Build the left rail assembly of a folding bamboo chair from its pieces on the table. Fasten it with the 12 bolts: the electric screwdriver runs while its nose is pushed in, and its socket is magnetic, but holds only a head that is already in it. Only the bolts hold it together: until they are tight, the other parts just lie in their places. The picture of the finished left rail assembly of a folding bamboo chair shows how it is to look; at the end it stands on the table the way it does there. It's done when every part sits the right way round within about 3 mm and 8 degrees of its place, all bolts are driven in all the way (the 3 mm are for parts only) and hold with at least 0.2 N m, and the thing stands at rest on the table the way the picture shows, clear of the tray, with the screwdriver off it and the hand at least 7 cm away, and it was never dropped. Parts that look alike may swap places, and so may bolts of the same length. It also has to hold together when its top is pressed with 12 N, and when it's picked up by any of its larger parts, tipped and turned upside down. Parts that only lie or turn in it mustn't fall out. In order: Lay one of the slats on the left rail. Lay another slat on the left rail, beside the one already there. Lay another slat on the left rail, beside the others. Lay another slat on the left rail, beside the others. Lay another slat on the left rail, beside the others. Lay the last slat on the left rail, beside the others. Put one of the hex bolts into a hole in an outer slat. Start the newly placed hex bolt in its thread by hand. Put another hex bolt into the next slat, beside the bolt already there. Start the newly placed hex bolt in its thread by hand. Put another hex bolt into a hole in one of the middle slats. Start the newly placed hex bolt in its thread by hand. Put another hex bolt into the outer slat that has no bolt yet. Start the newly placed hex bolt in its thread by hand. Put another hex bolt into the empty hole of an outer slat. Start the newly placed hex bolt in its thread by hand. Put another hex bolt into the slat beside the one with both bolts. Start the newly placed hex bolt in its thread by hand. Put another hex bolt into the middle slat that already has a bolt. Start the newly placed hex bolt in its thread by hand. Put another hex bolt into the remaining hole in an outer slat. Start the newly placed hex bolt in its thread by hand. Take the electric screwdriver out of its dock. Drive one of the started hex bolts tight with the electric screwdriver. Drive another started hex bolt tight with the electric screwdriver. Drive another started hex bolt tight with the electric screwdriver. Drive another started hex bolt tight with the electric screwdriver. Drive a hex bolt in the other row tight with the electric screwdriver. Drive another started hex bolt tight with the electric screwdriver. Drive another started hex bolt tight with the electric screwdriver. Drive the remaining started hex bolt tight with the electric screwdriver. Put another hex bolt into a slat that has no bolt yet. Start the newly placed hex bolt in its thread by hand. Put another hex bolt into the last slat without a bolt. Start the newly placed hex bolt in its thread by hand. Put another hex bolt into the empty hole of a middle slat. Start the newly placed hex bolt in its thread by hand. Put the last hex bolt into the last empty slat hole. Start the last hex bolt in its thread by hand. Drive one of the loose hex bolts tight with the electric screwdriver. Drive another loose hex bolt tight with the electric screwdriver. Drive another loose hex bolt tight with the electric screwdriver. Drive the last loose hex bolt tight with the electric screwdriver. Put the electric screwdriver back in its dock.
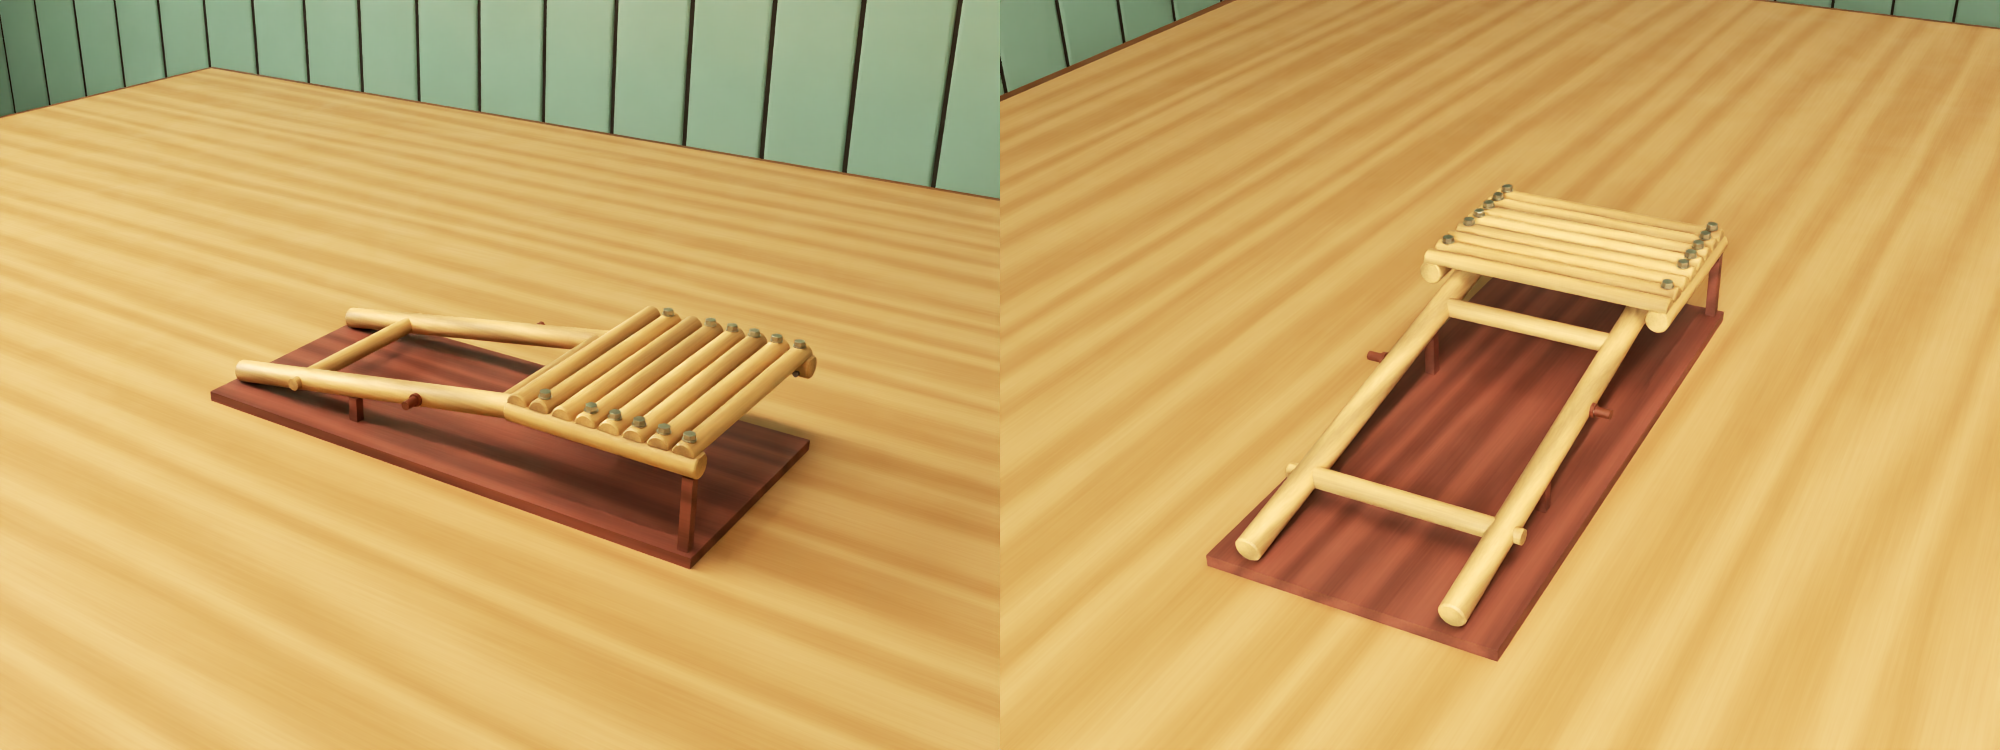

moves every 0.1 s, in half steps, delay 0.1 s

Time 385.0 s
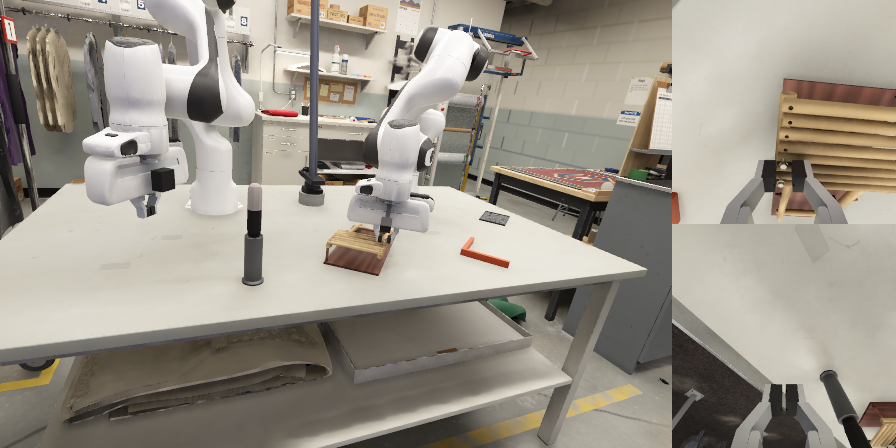C519 R418560410500600501528499596003e406444507 L540584463500600500400500509013e582462547

L500500502500384498500
L500500500500384498500
L500500500500386500500e463492508
L498500500498386500500
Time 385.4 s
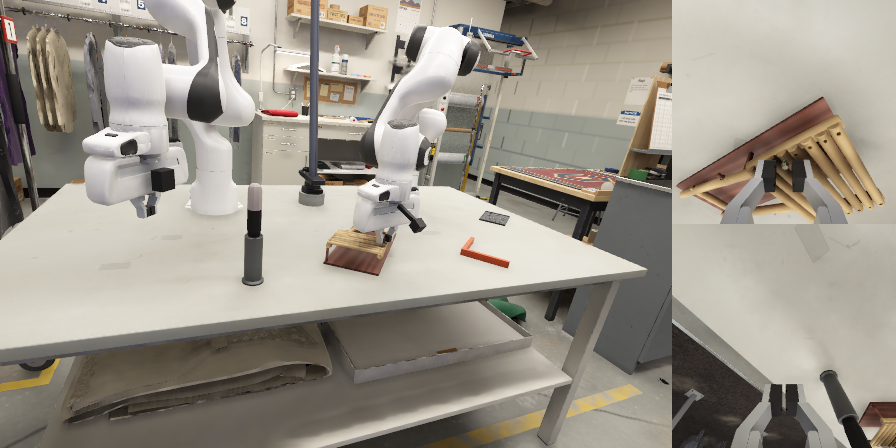C519 R418560410500600501528499596003e406444507 L540584463501600501428501430013e576461548

L498498500498386498500
L500500500500386498500
L500500500500386500500
L498500500500384500500
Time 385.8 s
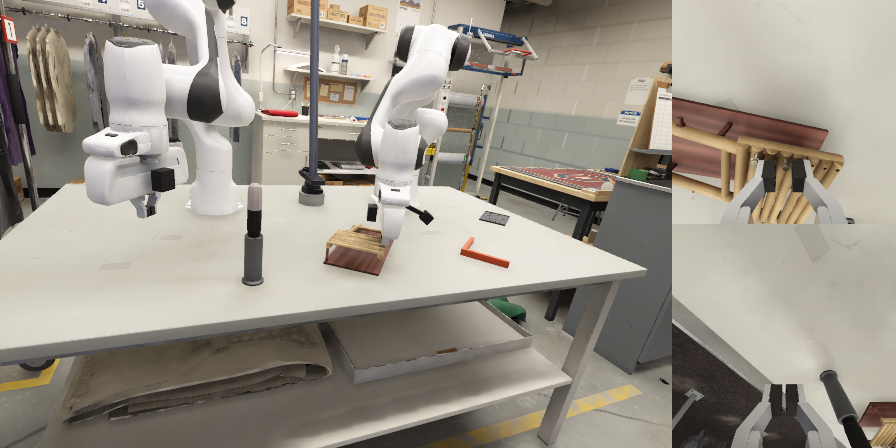C519 R418560410500600501528499596003e406444507 L539584463500600501505501400013e569460549

L498500500500384500500
L500498500500386498500
L500498500500386498500
L500498500500386500500
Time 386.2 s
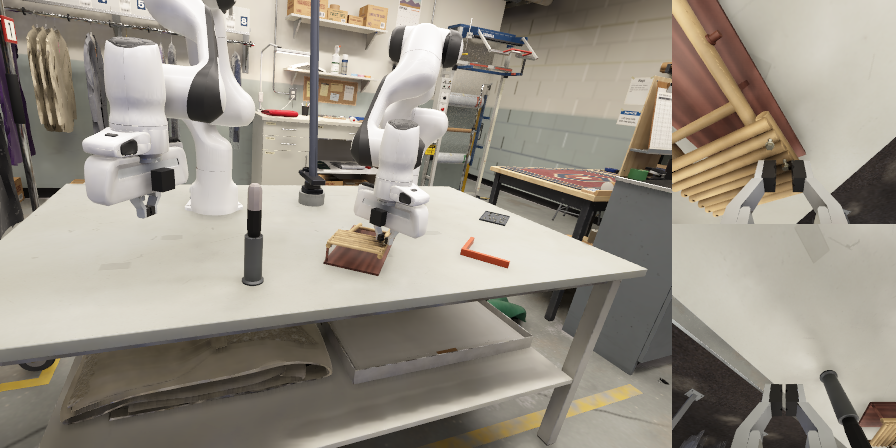C519 R418560410500600501528499596003e406444507 L539584463500600501579501438013e563459551

L500500500500386500500
L500500500500386498500
L498502500500386498500
L500500500500384500500e465504510
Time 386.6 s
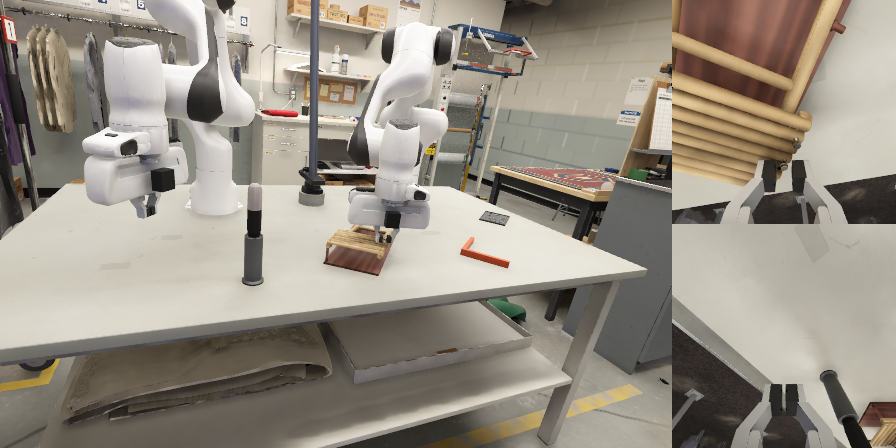C519 R418560410500600501528499596003e406444507 L539584463499600501598500518013e558459552

L502500500500384500500
L500500500500398500500
L500500500500422498500
L500500500500450498497
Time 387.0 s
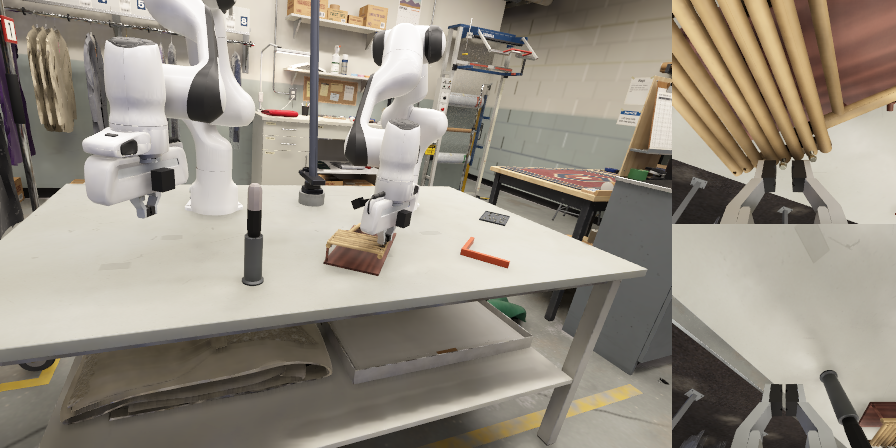C519 R418560410500600501528499596003e406444507 L539584463499600500556501583013e551460554

L500500500500478500496
L502500500500496500508
L500500502500502500497
hold
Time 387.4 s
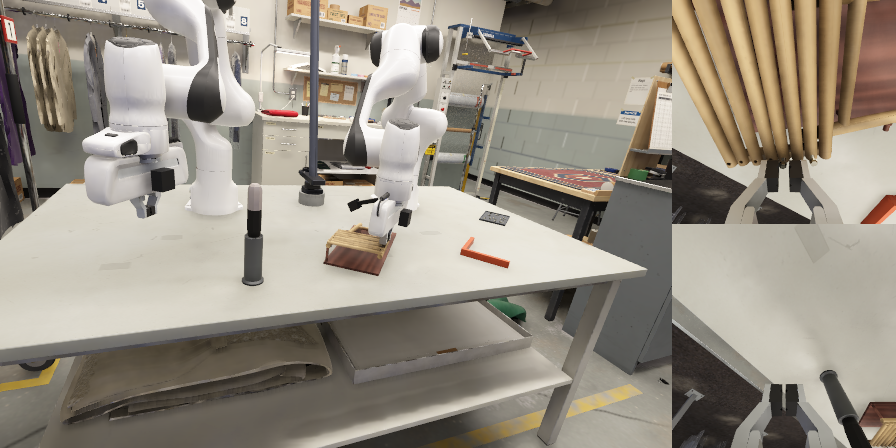C519 R418560410500600501528499596003e406444507 L540583463499600500542500591011e549460555

L498500500500500500497
L500500500500500500497
hold
L500502500500514500500
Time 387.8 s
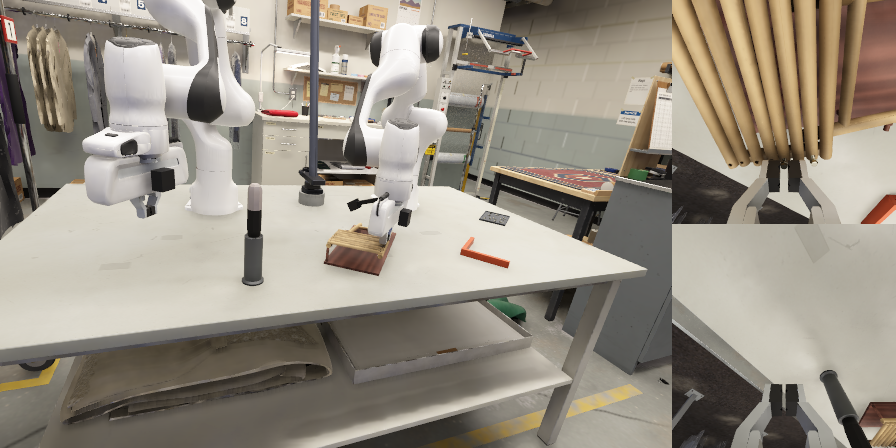C519 R418560410500600501528499596003e406444507 L540583463500600500542500591005e549460555

L498504500500536500500
L498504500500566500500
L500504500500594500500
L500504500500610500508
